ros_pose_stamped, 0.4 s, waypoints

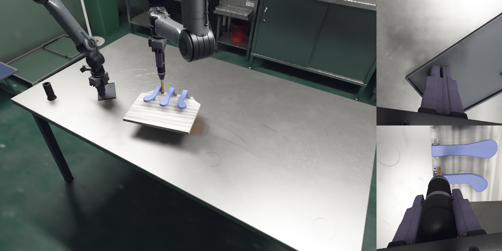R 224 -41 262, -1 1 -100, -97 -26 0, 36. L 174 306 16, 1 6 -100, 99 -13 0, 2. Base. Camera -762 -586 900, 68 28 -68, 39 -92 1
right_pose: {position: {x: 0.2239, y: -0.0407, z: 0.2616}, orientation: {x: -0.793, y: 0.609, z: 0.006, w: 0.002}}
right_gripper: {position: 0.0360}
left_pose: {position: {x: 0.1745, y: 0.3063, z: 0.0159}, orientation: {x: -0.751, y: -0.659, z: -0.024, w: 0.021}}
left_gripper: {position: 0.0022}
base: {forward: 0.0000, left: 0.0000, turn_left: 0.000}

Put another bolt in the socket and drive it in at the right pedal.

right_pose: {position: {x: 0.2238, y: -0.0407, z: 0.2613}, orientation: {x: -0.793, y: 0.609, z: 0.006, w: 0.002}}
right_gripper: {position: 0.0000}
left_pose: {position: {x: 0.1740, y: 0.3069, z: 0.0149}, orientation: {x: -0.751, y: -0.659, z: -0.025, w: 0.023}}
left_gripper: {position: 0.0002}
base: {forward: 0.0000, left: 0.0001, turn_left: 0.000}
